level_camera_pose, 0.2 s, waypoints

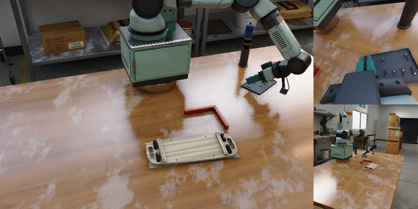R 410 738 1184, -62 64 46, 68 14 72, 10. Camera 1541, 0 59 81, 100 0 0
R603684546438564546568514572010

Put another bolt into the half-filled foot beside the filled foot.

R603686546439564547569513571010
